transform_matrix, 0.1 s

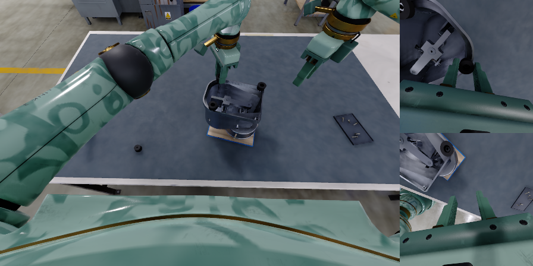R 472 -281 1051, 0 0 -100, 64 -77 0, 38. L 560 -62 970, 0 0 -100, 94 33 0, 28. Base. Head 1 62. Camera 130 1 1355, 46 1 -89, 2 -100 0
right matrix: 0.766 0.643 -0.002 0.472 0.643 -0.766 0.000 -0.281 -0.001 -0.001 -1.000 1.051; gripper: 0.038
left matrix: -0.335 0.942 0.001 0.560 0.942 0.335 0.004 -0.062 0.003 0.002 -1.000 0.970; gripper: 0.028
base: 0.000 0.000 0.000
head: 0.020 1.087

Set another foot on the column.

right matrix: 0.766 0.643 -0.002 0.472 0.643 -0.766 -0.001 -0.282 -0.002 0.000 -1.000 1.051
left matrix: -0.336 0.942 0.001 0.562 0.942 0.336 0.003 -0.064 0.003 0.002 -1.000 0.965; gripper: 0.001
